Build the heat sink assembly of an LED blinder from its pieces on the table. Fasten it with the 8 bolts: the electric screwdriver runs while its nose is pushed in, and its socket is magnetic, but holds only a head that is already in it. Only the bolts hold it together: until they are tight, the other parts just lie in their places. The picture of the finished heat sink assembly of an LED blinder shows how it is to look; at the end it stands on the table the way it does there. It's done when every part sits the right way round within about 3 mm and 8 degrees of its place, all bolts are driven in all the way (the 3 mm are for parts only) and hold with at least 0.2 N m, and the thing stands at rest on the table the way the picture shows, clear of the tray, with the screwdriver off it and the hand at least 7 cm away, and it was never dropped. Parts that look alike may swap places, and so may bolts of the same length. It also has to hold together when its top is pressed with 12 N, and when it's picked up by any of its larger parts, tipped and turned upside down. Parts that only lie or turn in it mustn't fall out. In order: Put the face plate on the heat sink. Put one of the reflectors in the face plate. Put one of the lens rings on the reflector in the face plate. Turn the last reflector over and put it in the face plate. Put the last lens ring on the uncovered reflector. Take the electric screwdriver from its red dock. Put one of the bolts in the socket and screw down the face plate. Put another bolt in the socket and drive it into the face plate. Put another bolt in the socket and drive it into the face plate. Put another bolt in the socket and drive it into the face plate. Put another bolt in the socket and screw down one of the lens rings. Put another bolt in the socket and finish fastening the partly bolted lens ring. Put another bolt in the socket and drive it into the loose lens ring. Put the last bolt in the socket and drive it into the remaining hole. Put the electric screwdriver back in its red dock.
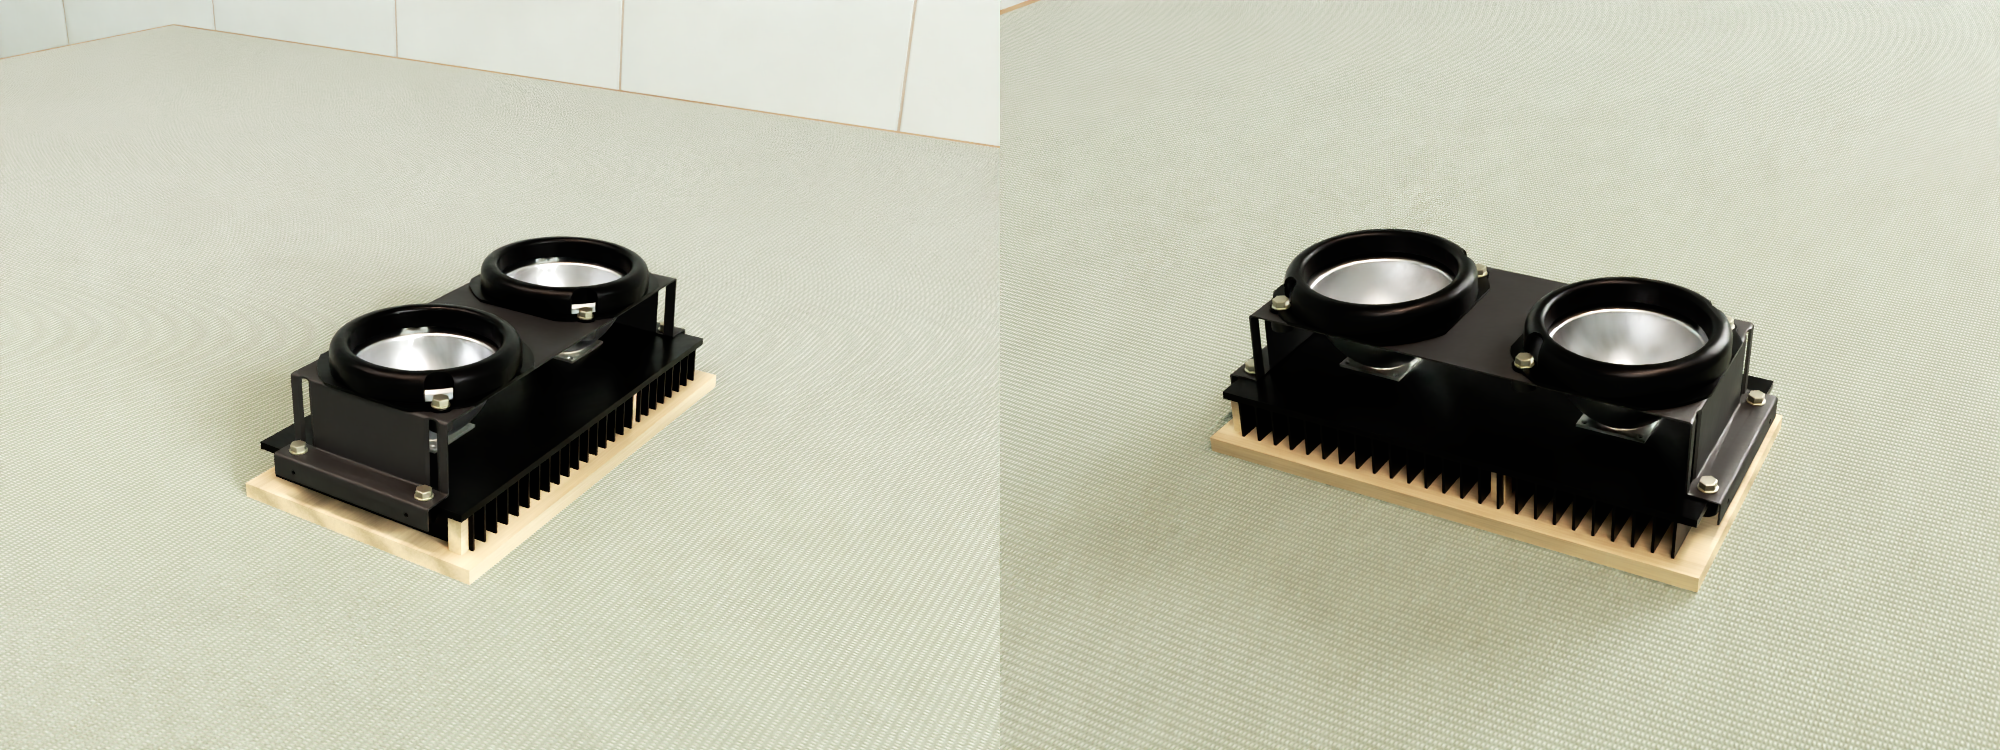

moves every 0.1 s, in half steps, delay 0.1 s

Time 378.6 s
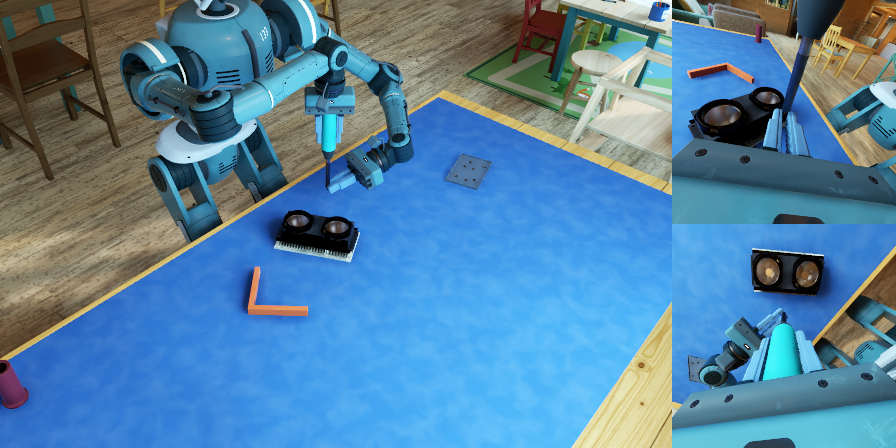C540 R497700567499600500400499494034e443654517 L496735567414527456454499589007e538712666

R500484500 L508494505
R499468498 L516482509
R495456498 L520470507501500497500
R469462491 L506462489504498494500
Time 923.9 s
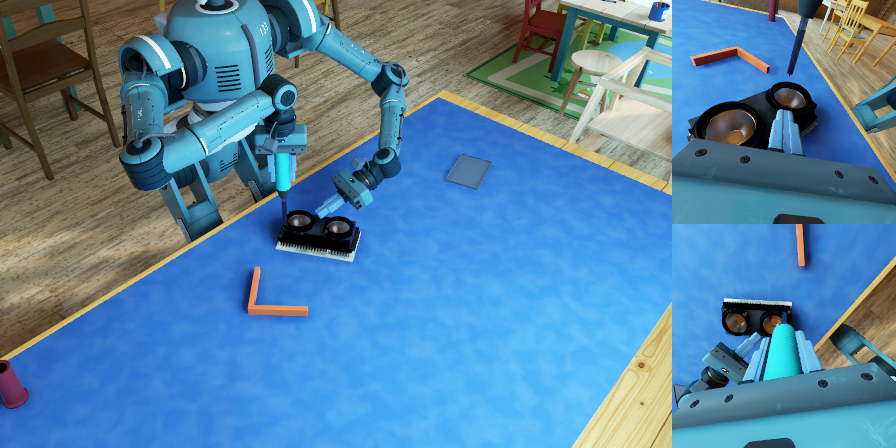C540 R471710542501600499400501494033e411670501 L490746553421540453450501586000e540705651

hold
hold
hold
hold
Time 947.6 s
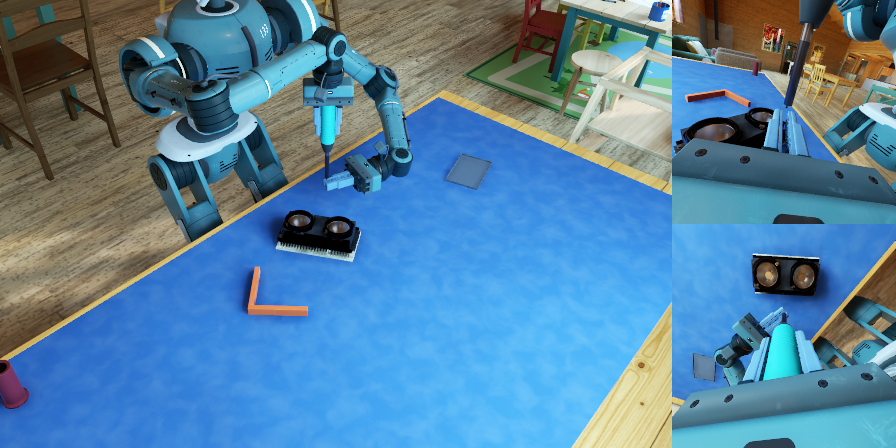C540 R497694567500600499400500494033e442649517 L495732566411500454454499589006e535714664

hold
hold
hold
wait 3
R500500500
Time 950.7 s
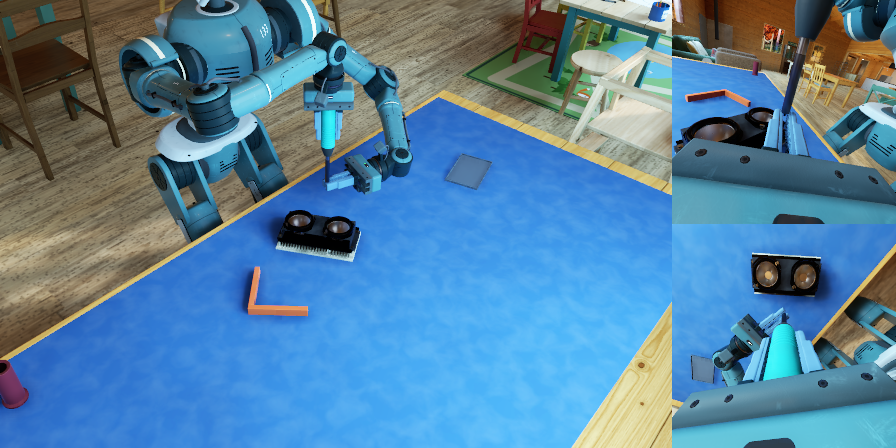C540 R497697566500600499400500494033e442650517 L495732566411500454454499589006e535714664

hold
hold
hold
hold
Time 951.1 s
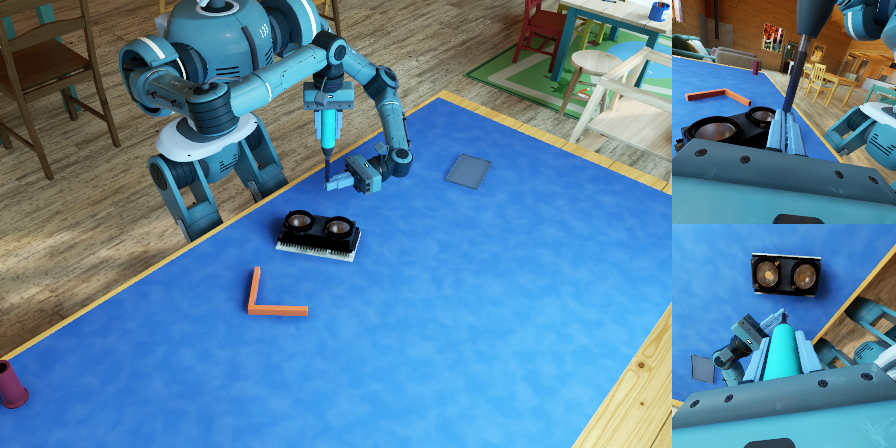C540 R497697567500600499400500494033e442650517 L495732566411501454454499589001e535714664

hold
hold
hold
hold
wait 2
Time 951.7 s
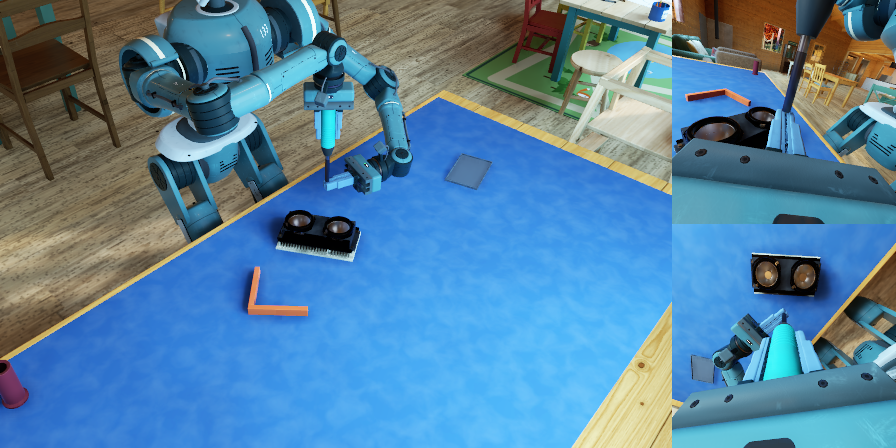C540 R497697566500600499400500494033e442650517 L495732566411501454454499589001e535714664

hold
hold
hold
hold
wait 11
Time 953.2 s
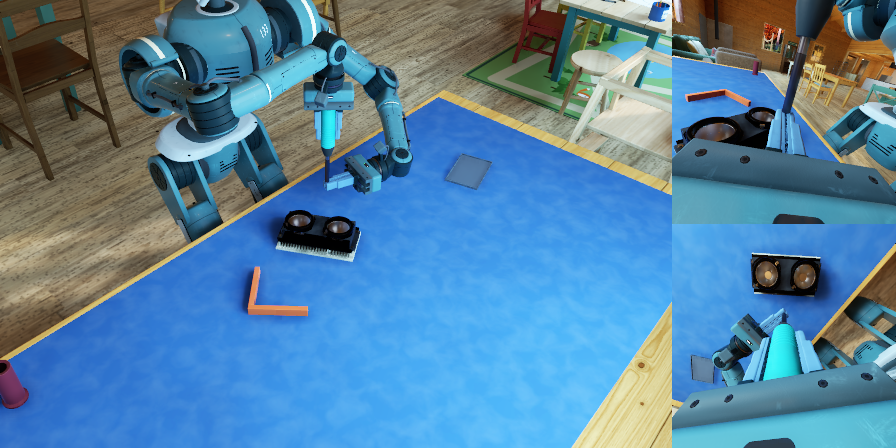C540 R497697567500600499400500494033e442650517 L495732566411501454454499589001e535714664

hold
hold
hold
hold
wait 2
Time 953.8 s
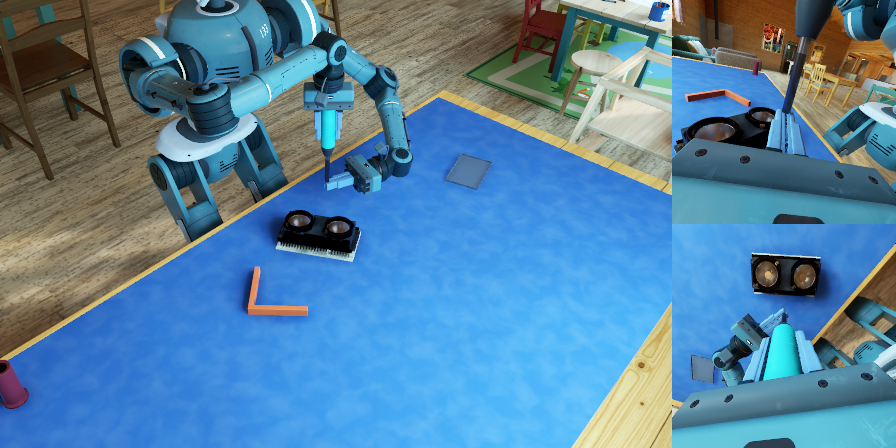C540 R497697567500600499400500494033e442650517 L495732566411501454454499589001e535714664

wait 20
R500498500
hold
R500496500
hold
R500494500
R500494500
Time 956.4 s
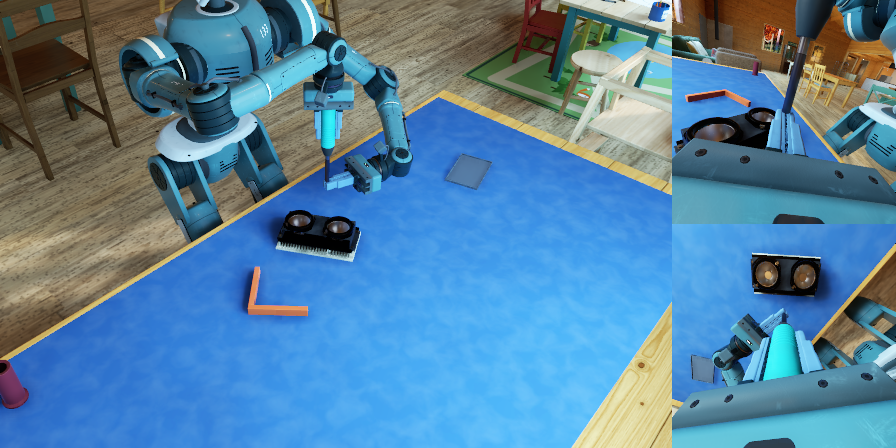C540 R497697567500600499400500494033e442650517 L495732566411500454454499589001e535714664

R500492500
R500492500
R500492500
R500492500
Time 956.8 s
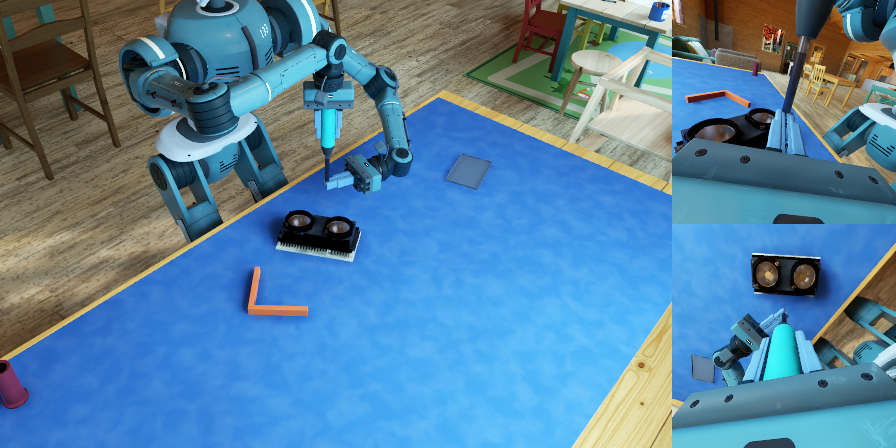C540 R497696566500600499400500494033e442650517 L495732566411500454454500589001e535714664

hold
hold
hold
hold
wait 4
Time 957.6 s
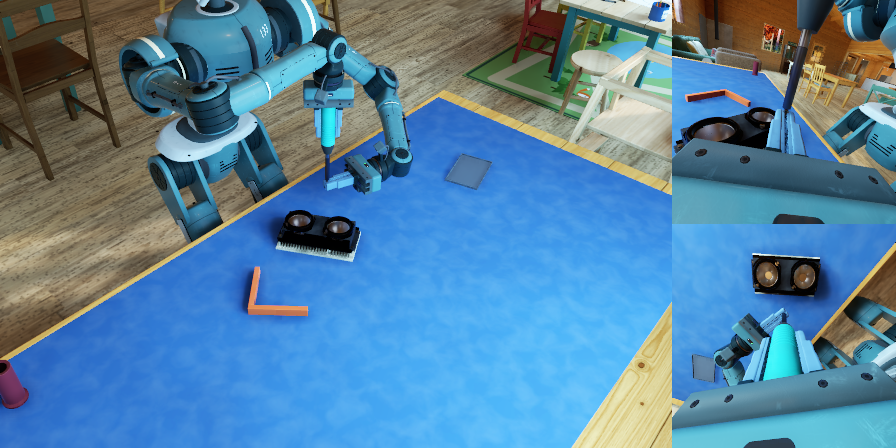C540 R497696566500600499400500494033e442650517 L495732566411501454454499589002e535714664

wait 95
R500500500
R500502500
R500502500
hold
R500500500
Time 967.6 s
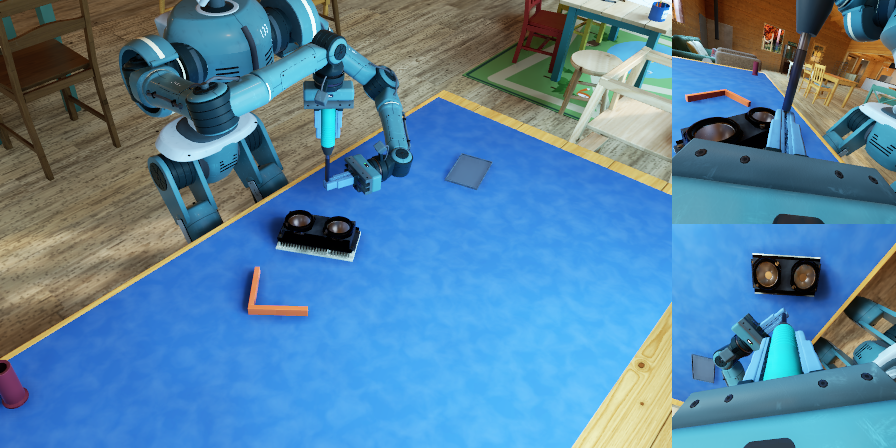C540 R497696566500600499400500494033e442650517 L495732566411501454454499589002e535714664

R500502500
R500504500
R500504500
R500496500
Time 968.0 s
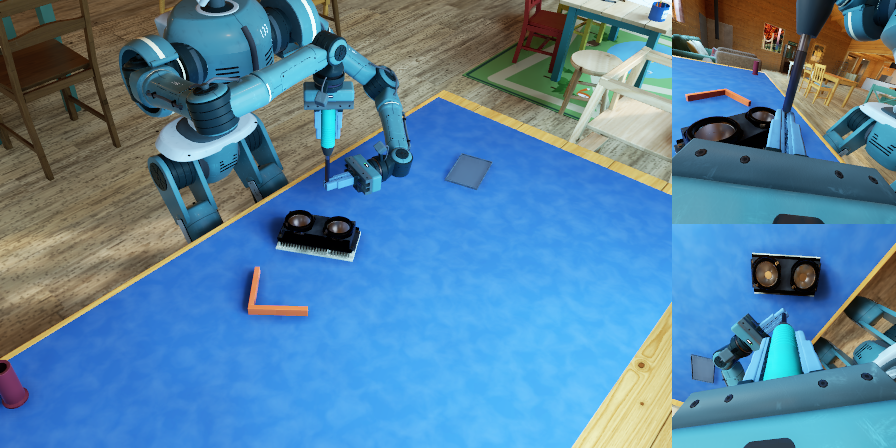C540 R497697566500600499400500494033e442650517 L495732566411501454454499589002e535714664

R500496500
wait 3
L500500500
hold
hold
R500500500500486500500
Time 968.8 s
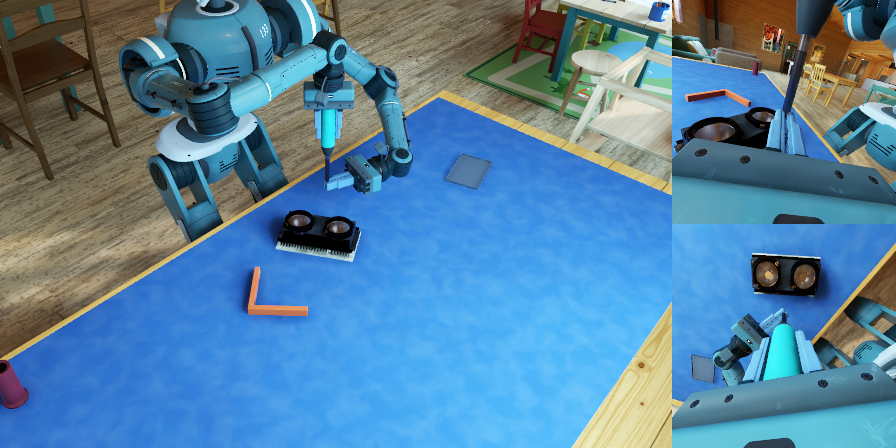C540 R497696566500600499400500494033e442650517 L495732566411501454454499589002e535714664

R500502500500462500500
R500502500500444500500
R500502500500436500500
R500500500500434500500
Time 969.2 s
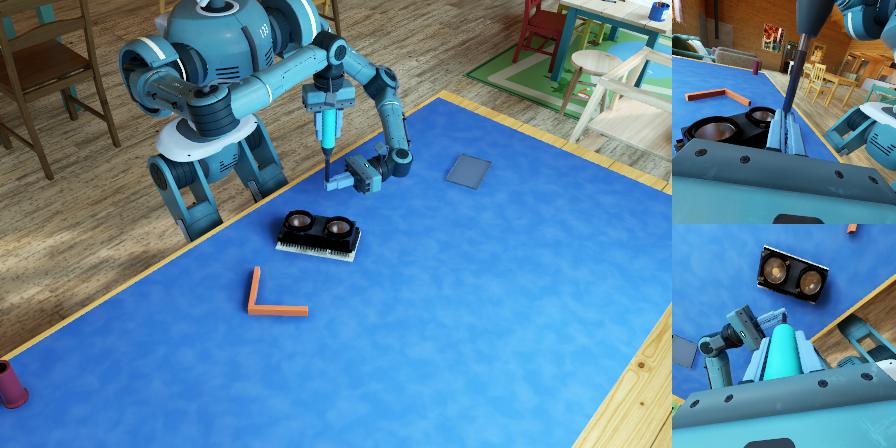C540 R497697566500600499406500466033e442651517 L495733566411501454454499589002e535714664

R500500500500436500500
hold
R500502500500514500500
R500500500500550500500
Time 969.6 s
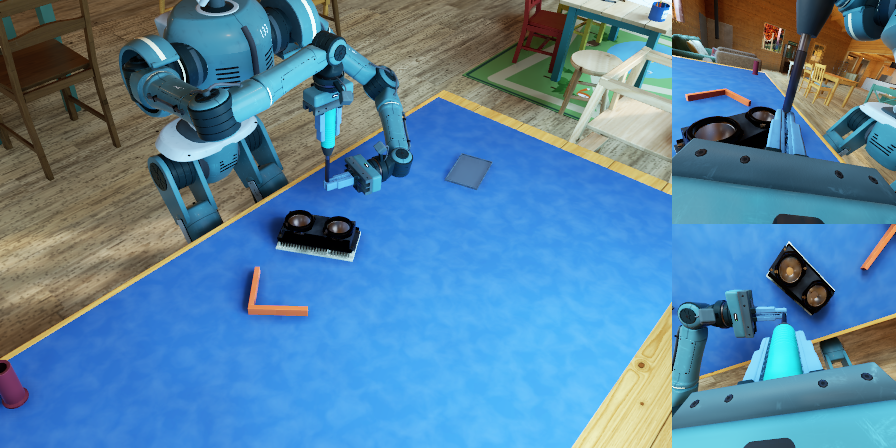C540 R497697566500600500422500437033e443653516 L495732566411501454454499589002e535714664

R500500500500564500500
R499500498500566500500
R499500498500564500500
R499500498500566500500
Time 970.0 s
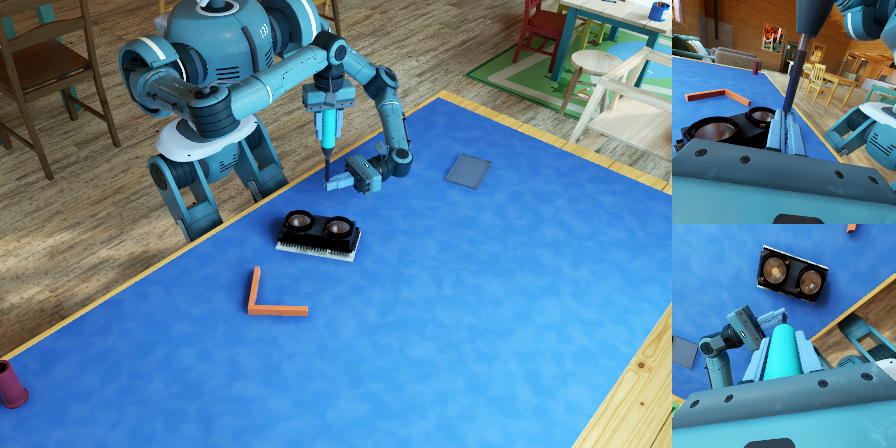C540 R497697566500600500402500478033e443652517 L495732566411501454454499589002e535714664

R500500500500568500500
R500500500500572500500
R498498501497572499500e496482501
R498498501499548498500
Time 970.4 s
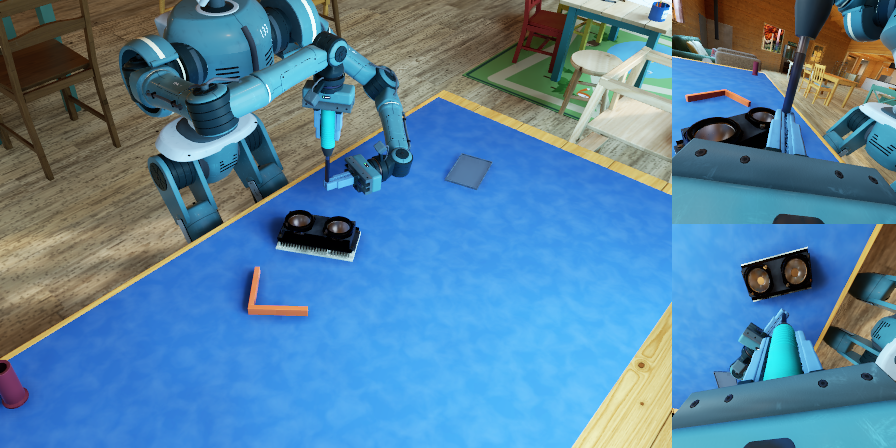C540 R497697566500600500404500528033e442650516 L495732566411501454454499589001e535714664

R500498500500504500500
R500500500500482500500
R501500502498486501500
hold
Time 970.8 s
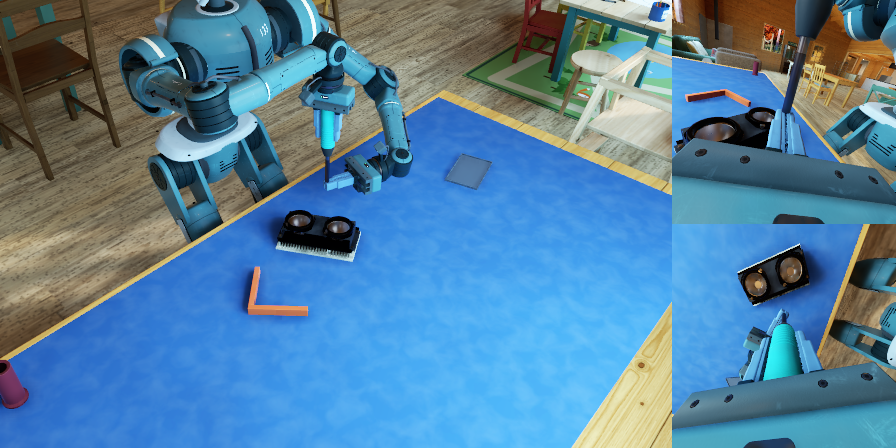C540 R497697566500600500406500534033e442649516 L495732566411501454454499589001e535714664

R500498500
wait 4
R499496498
R499494498
hold
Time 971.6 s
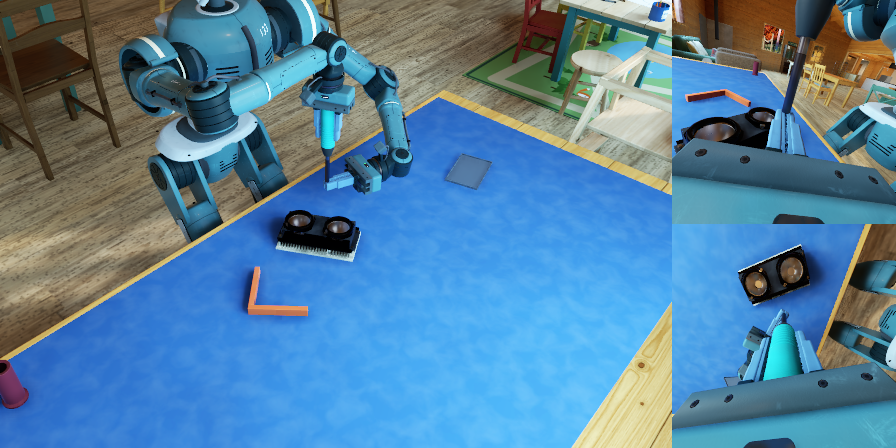C540 R497697566500600499405500533033e442649517 L495732566411500454454499589001e535714664

hold
hold
hold
hold
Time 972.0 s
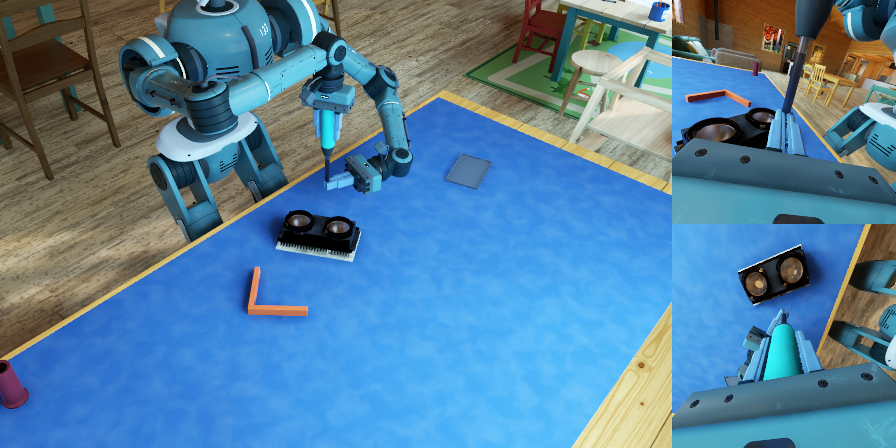C540 R497697566500600499405500533033e442649517 L495732566411500454454499589001e535714664

hold
hold
hold
hold
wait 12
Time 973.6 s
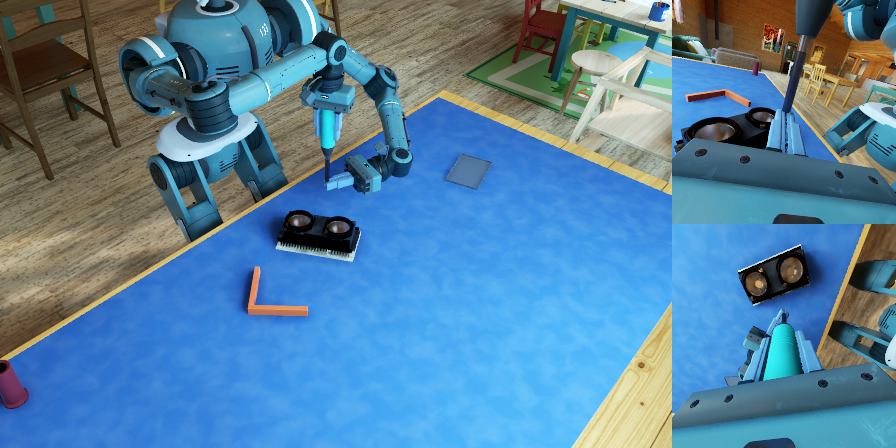C540 R497697566500600500405500533033e442649517 L495732566411500454454499589001e535714664

hold
hold
hold
hold
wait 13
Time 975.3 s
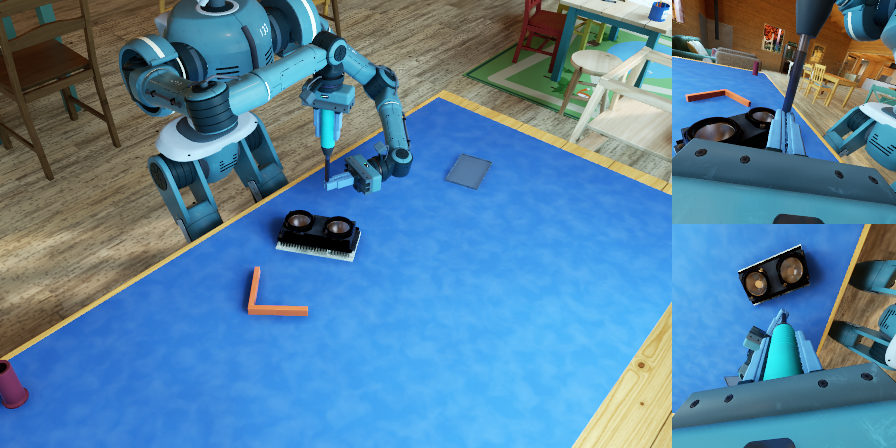C540 R497697566500600500405500533033e442649517 L495732566411500454454499589001e535714664

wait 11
L500500500500500500514
L500500500500500500509
hold
hold
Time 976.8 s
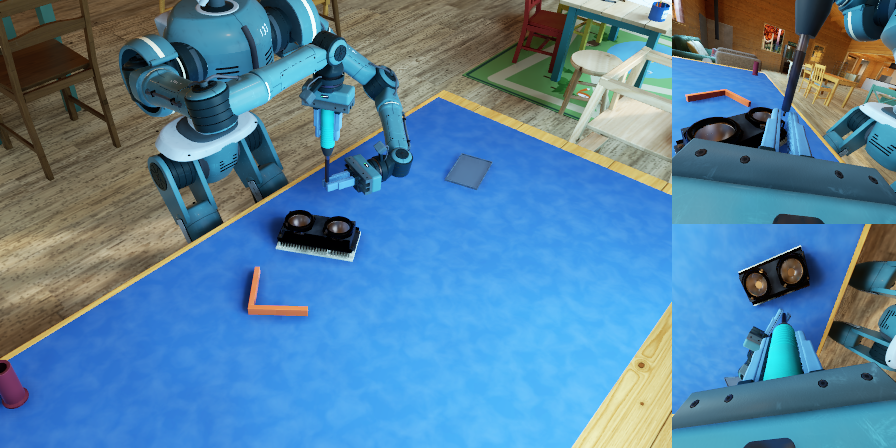C540 R497697566500600499405500533033e442649517 L495732566411501454454499589010e535714664

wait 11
R500494500
R500488500
R501478502
R500466500
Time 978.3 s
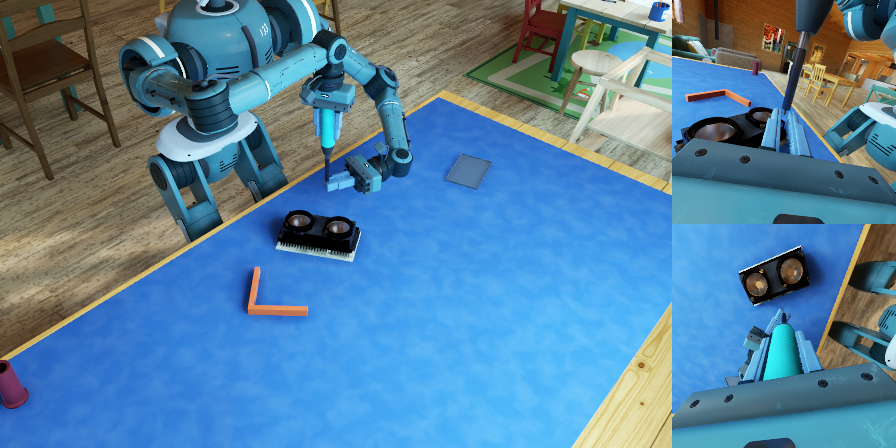C540 R497696566500600499405500533033e442649517 L495732566411500454454499589010e535714664

R502462499
R502468499
R500480500
R500490500
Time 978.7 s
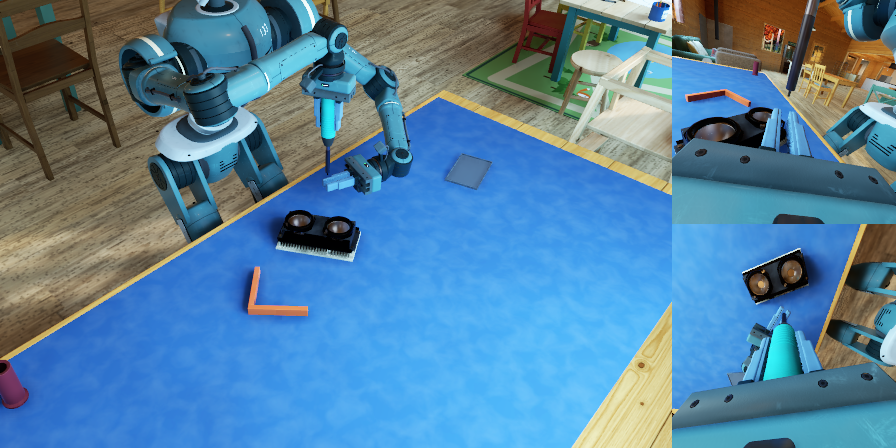C540 R497689566500600499405500533033e442645518 L495732566411500454454499589010e535714664

hold
hold
hold
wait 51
R495498498
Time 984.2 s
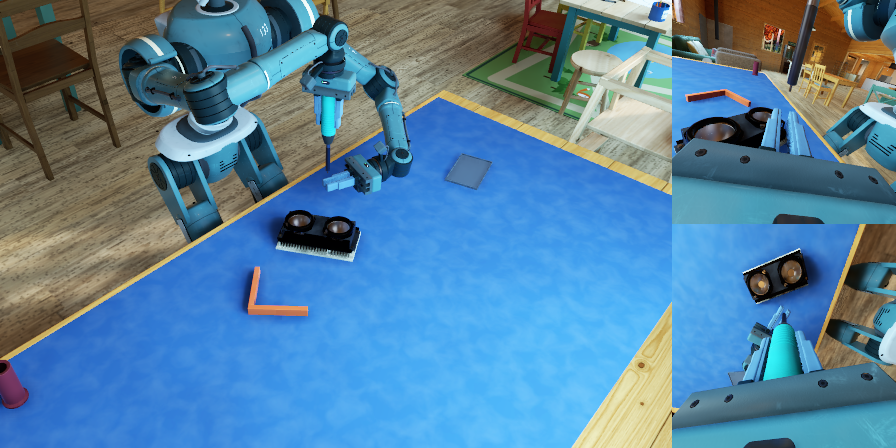C540 R497688566500600499405500533033e442645518 L495732566411500454454499589010e535714664

R488498492502498499500
R474502478502496499500
R460504462500494500500
R444508449500492500500 L498498501
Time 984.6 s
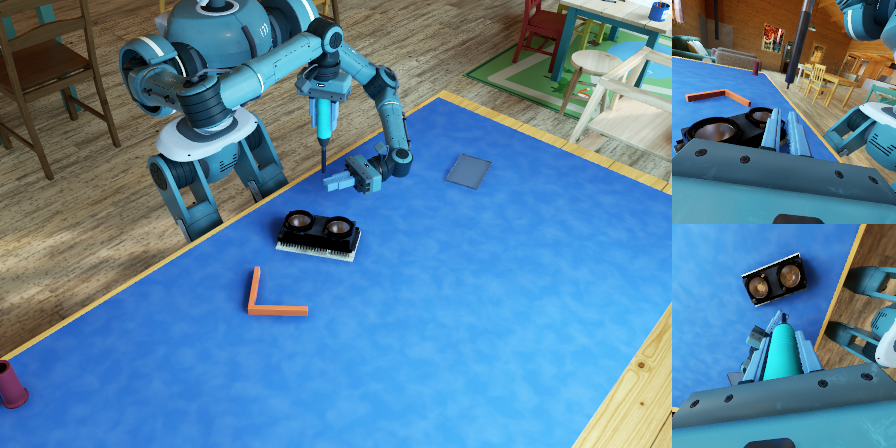C540 R493689563500600500405500531033e439646515 L495732566411500454454499589010e535714664

R434510440500492500500 L498492501
R427510434500492500500 L500486500494500496500e493510505
R428508431501490502500e408512461 L499478498484500491500
R429508433501490502500 L497480499473500485500
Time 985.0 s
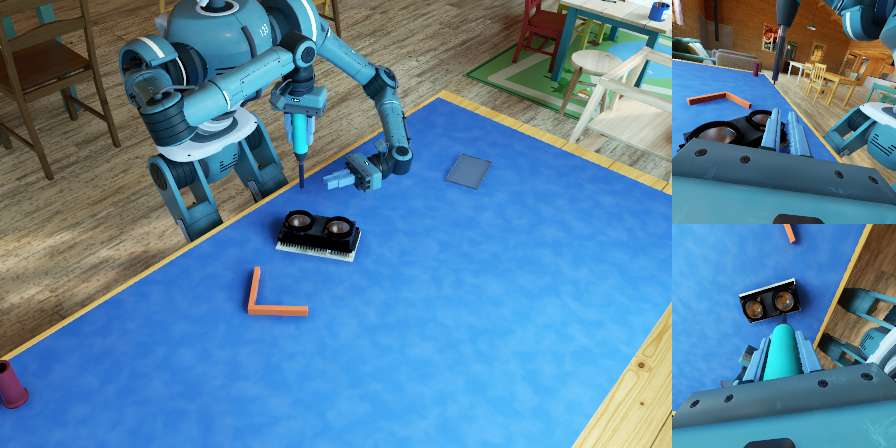C540 R481691552501600500403501526033e424649506 L495731566411501454454501589010e535714664

R430508435500490500500 L499480496460500475500
R428510436500490500500 L497486493454502469490
R428512436501490502500 L496488489452502465500
R427512434499490503500 L492492486455502462500
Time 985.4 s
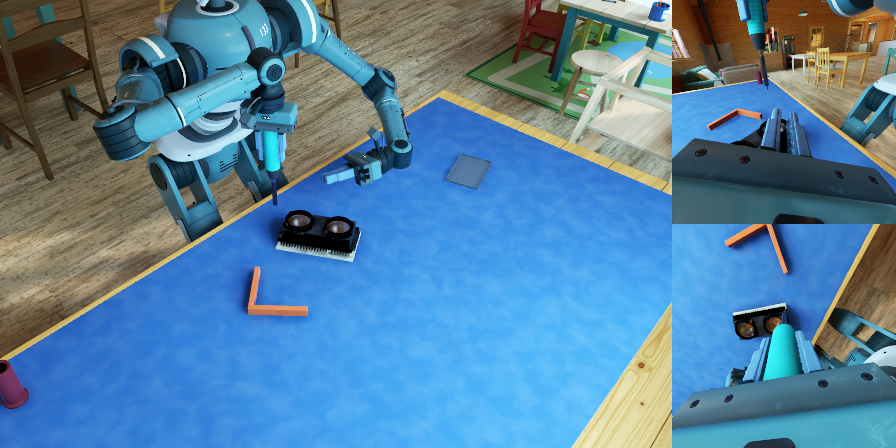C540 R464693536501600500402501517033e403653500 L494727565411504454459536583006e534715664

R429510433498492501500 L490496480456504459500
R429510433500492500500 L489500476460506458500
R429510433500490500500 L487504473466508455500
R432510436500490500500 L486506469471508451500
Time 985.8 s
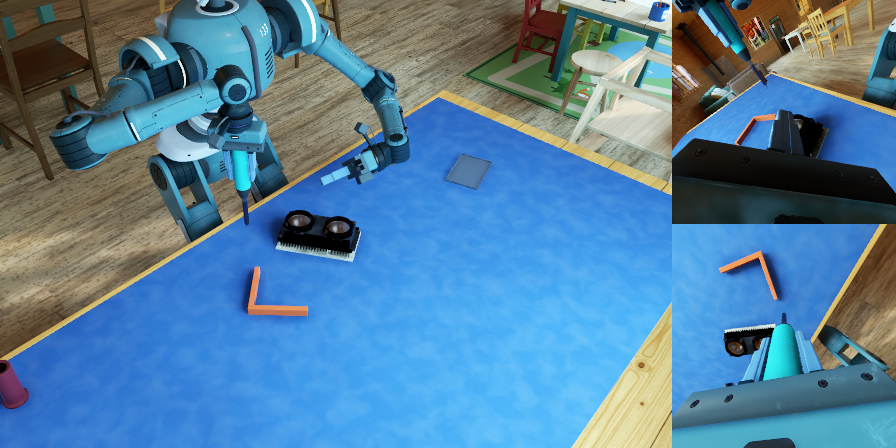C540 R451696524500600500401500512033e382659500 L493726561412515454474567570000e534716661

R440508444500492500500 L484510463474510450500
R453506456500494500500 L485516461481512450500
R470502471 L482518458485512450500
R483500485 L481522456489512450500e514468441
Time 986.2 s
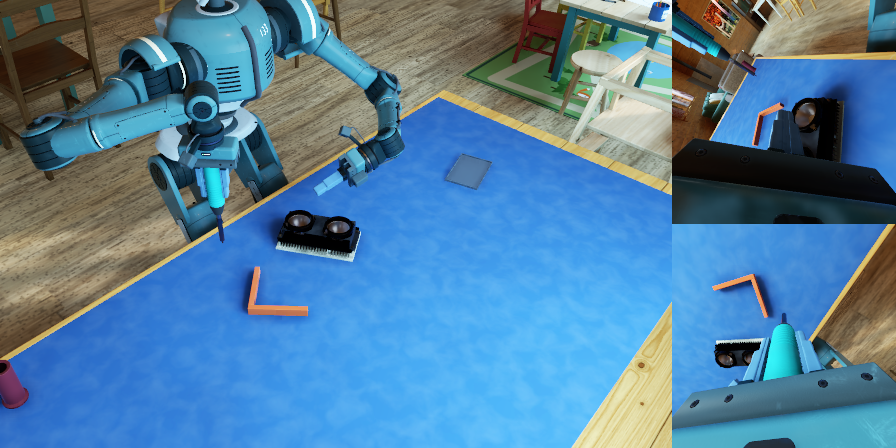C540 R438698511501600500400501505033e366662504 L489729553419540456511583555000e536713653

R493498494 L483524455494512451500
R499498498 L484526453498512451500
R502498499500498500500 L484528453503512452500
L484530453505512451500
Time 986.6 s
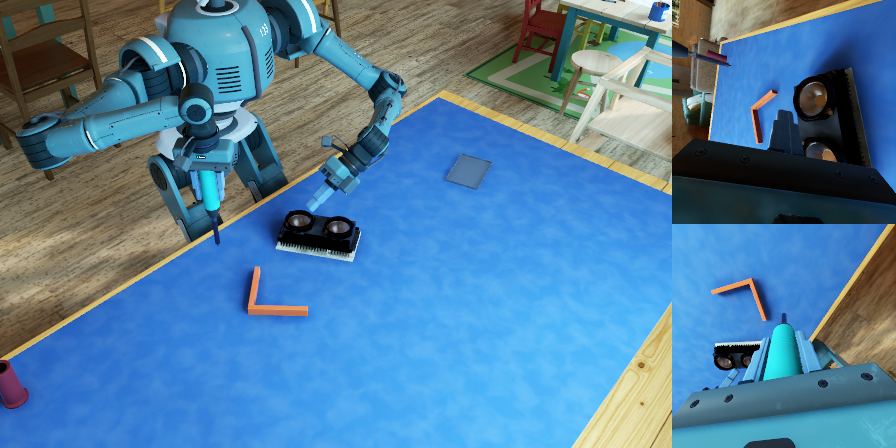C540 R436698510501600500400501505033e364662505 L485734543434564461544575549000e538706639

L485530454507510452500
L485532454512508453500
L486530454514506454500
L486528454514506458500
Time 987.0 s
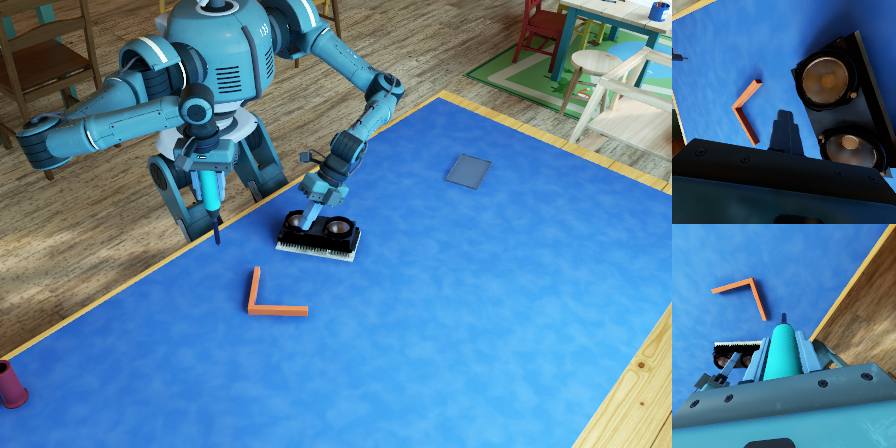C540 R437698510501600500400501504033e364662505 L482741533458586470570552549000e534698622

L486526458513504463500
L490520468510502470500
L494512479507500480500
L498508488505500490500
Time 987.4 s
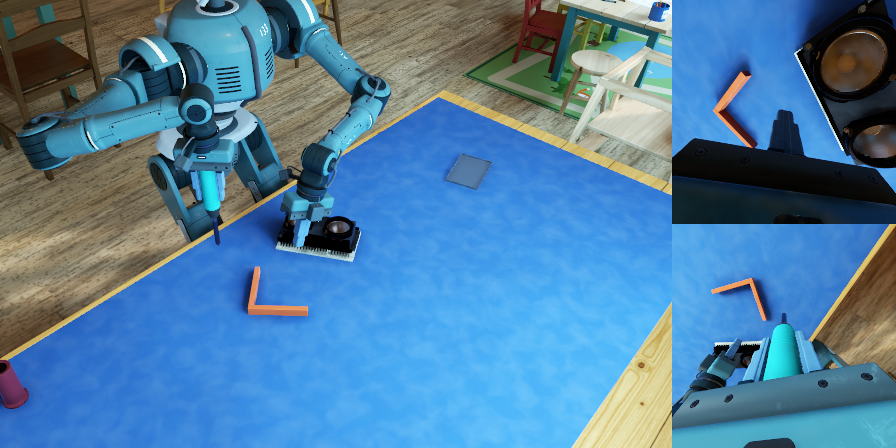C540 R436698510501600500400501504033e364662505 L480746525479596479581529551000e524692605

L498512494
L499520498
L500530500
L500536500
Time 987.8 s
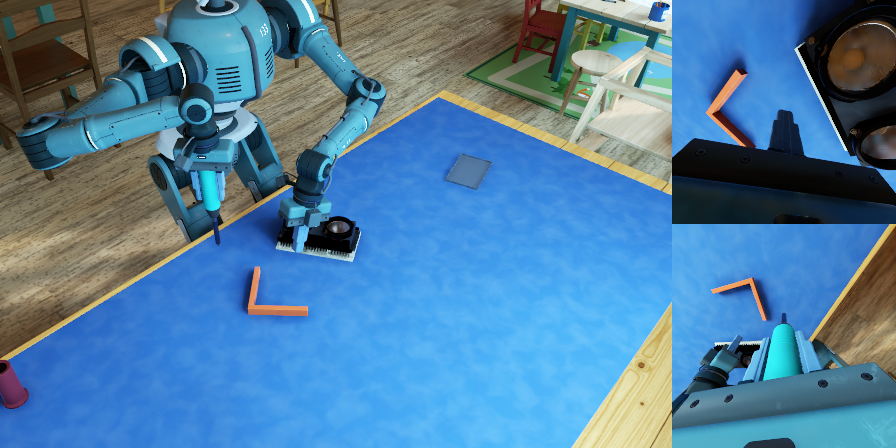C540 R437698510501600500400501504033e364662505 L480749524482597481582525551000e521691603

L498540501e494512500
L498534501
L498524501
L500514500
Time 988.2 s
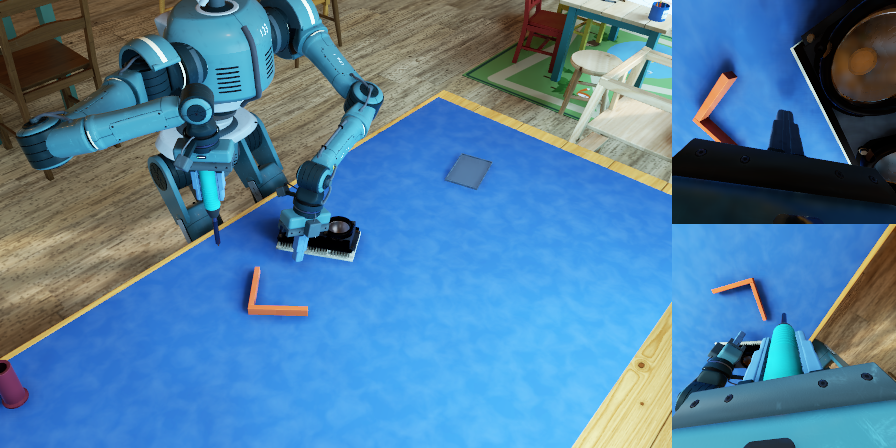C540 R436698510501600500400501504033e364662505 L480757524482596481582525551000e519694603

L500506500
hold
hold
hold
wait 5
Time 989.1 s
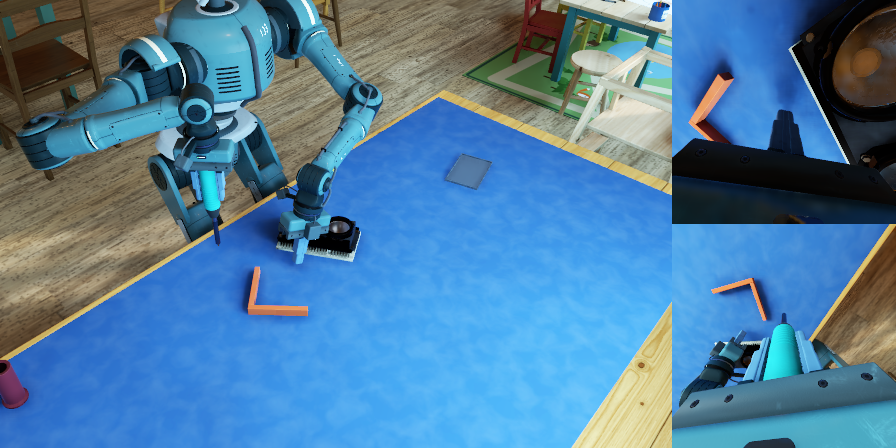C540 R436698510501600500400501504033e364662505 L479758524482596481582526551000e519695603

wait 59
L500496500
L500490500
L501474502
L503456501
L501438504502496499500
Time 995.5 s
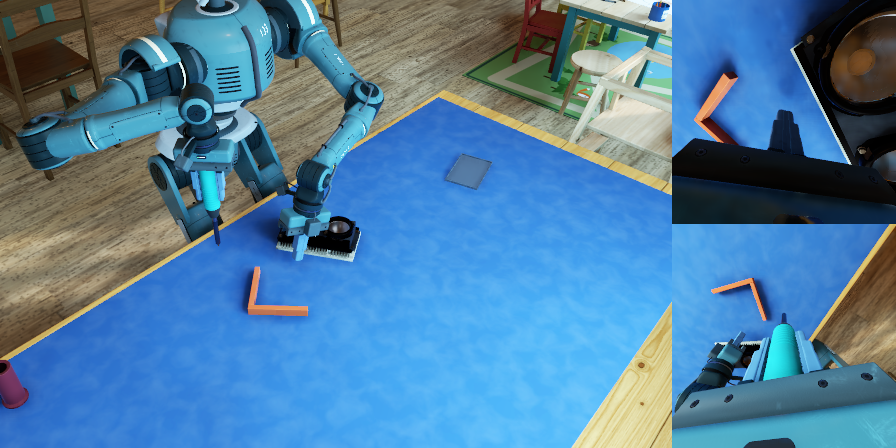C540 R436698510501600500400501504033e364662505 L480754524482596480582526551000e520694603

L499422509504490499500
L497426525508478499500
L495452543514464497500e519472504
Re498494501 L494478556519454495540
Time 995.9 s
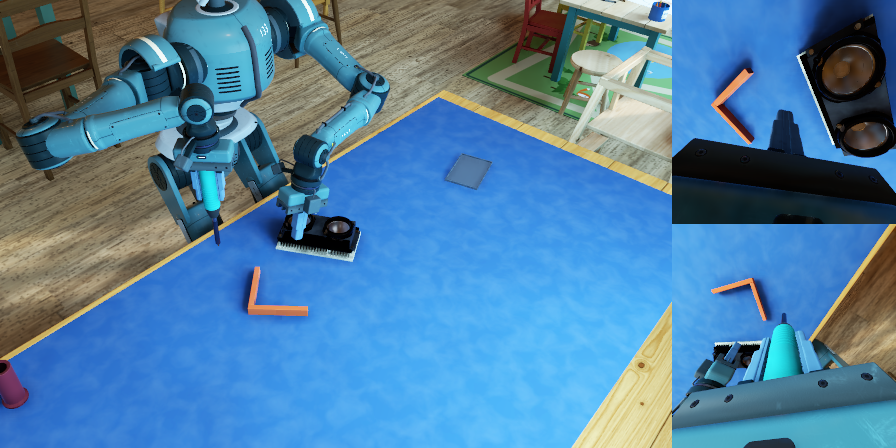C540 R436698510501600500400501504033e364662505 L479741527484597482578524558000e523688603

L491490561519448495540
L490494562519448495540
L490504564519448493540
L493514559516450492540
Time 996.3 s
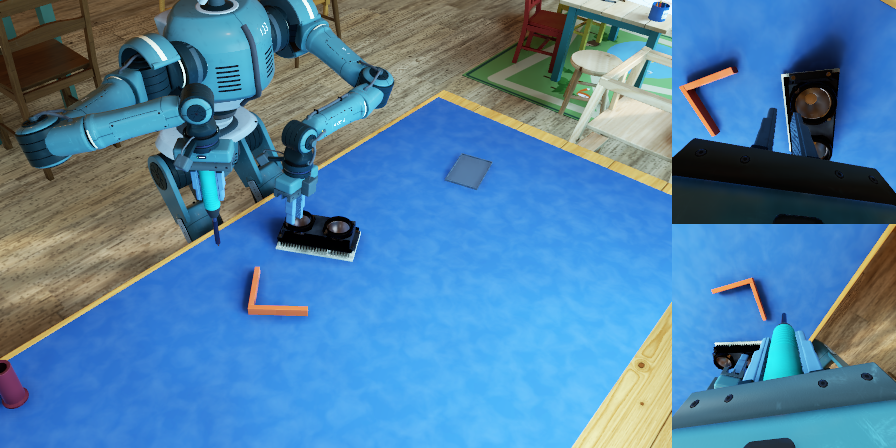C540 R436698510501600500400501504033e364662505 L477738541494599492549510586026e526685605

L493528554513454491540
L496540540510466494540
L499548520505484496540
L500542506
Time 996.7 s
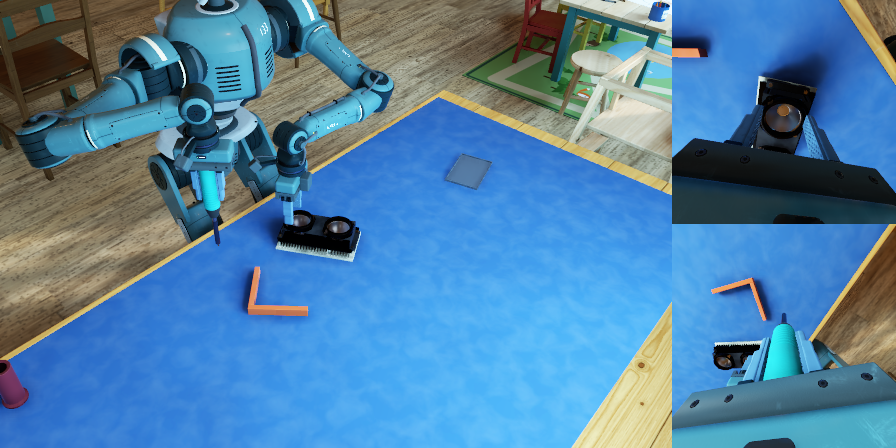C540 R436698510501600500400501504033e364662505 L476744550501600500523500597062e526689606

L498528501500500500500
L499520498
hold
hold
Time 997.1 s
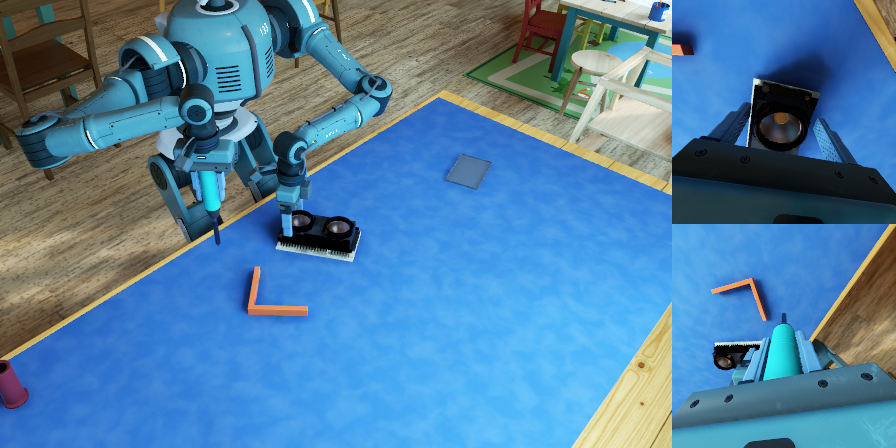C540 R437698510501600500400501504033e364662505 L476749550501600500522500597088e525692607

hold
hold
hold
hold
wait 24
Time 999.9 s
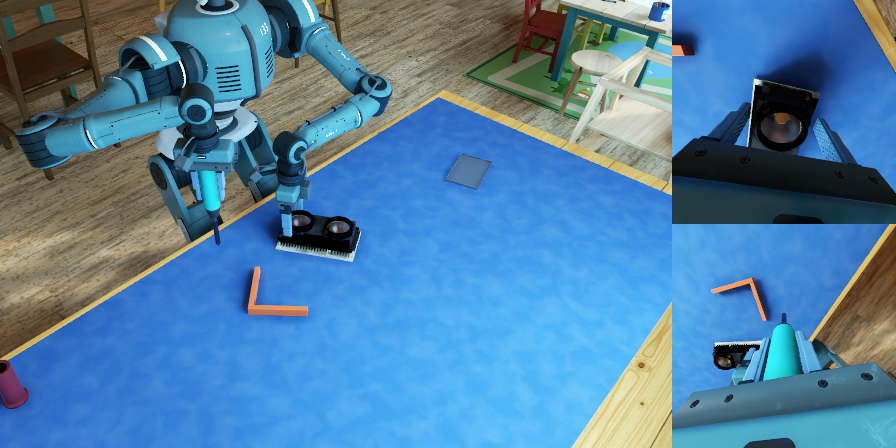C540 R436698510501600500400501504033e364662505 L476749550501600500522500597088e525692607

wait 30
L500500500500500500497
hold
L500500500500500500497
L501500502500500500497
L501500502500500500497
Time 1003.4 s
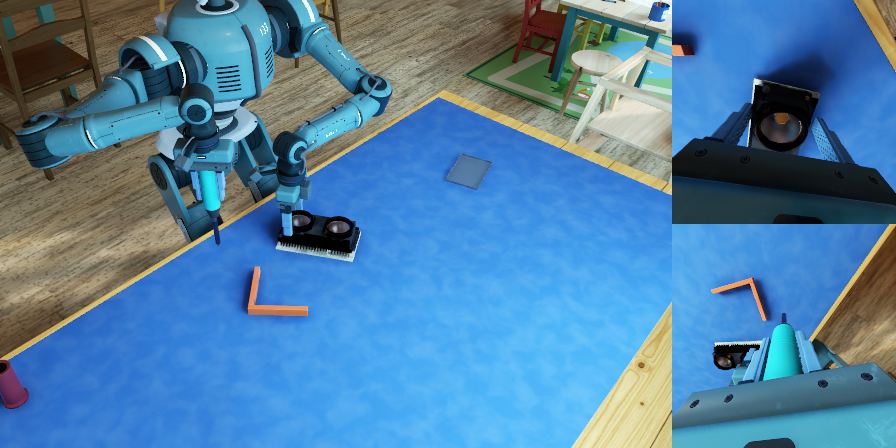C540 R436698510501600500400501504033e364662505 L476749550501600500522500597083e525692607

L500500500500500500497
L500500500500500500497
L500500500500500500497
L500500500500500500497
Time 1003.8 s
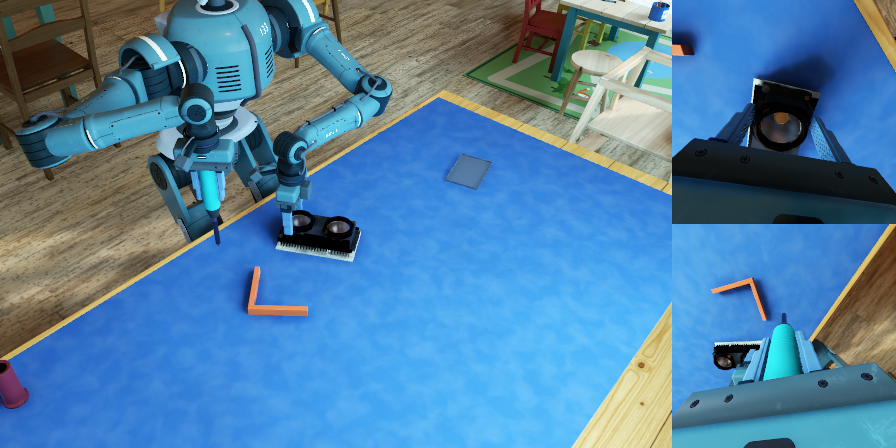C540 R436698510501600500400501504033e364662505 L476749550501600500522500597077e525692607

L500500500500500500497
L500500500500500500497
hold
hold
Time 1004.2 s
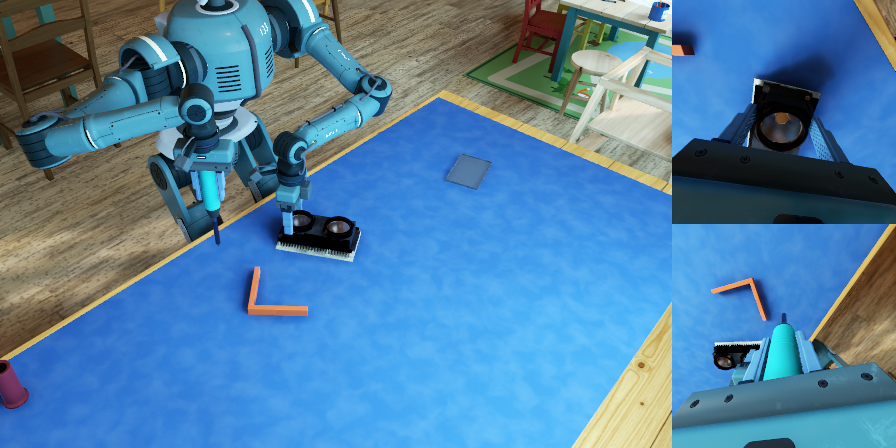C540 R436698510501600500400501504033e364662505 L476749550501600500522500597074e525692607

hold
hold
hold
hold
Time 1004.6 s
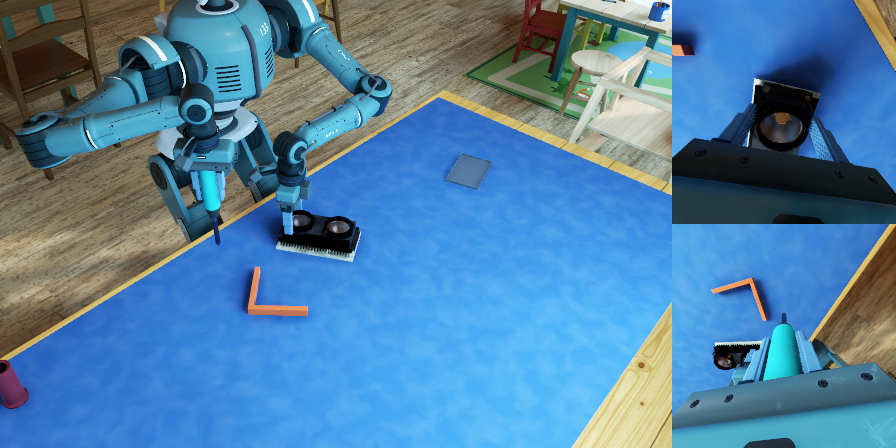C540 R436698510501600500400501504033e364662505 L476749550501600500522500597074e525692607

hold
hold
hold
hold
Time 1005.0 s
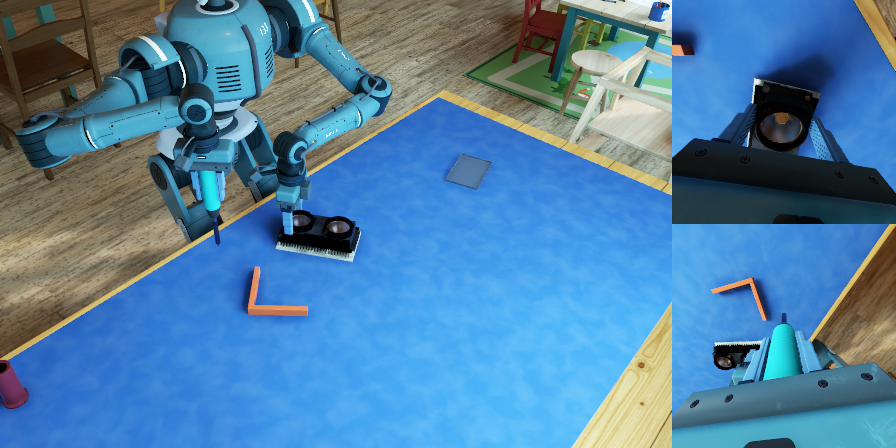C540 R436698510501600500400501504033e364662505 L476749550501600500522500597074e525692607

hold
hold
hold
hold
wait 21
